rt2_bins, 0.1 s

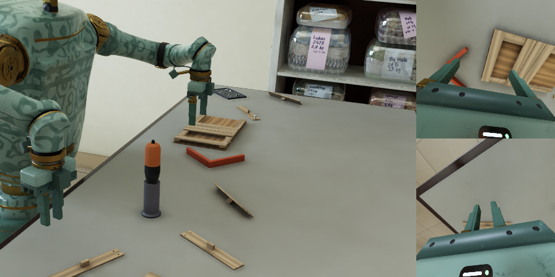R 341 -399 73, 0 1 -100, 26 97 1, 24. L 450 299 106, 0 0 -100, 0 100 0, 110. Base. Camera 905 -1305 643, -24 91 -34, 96 27 6

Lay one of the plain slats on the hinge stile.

0 128 128 128 128 128 128 199 128 128 128 128 128 128 0 128 123 128
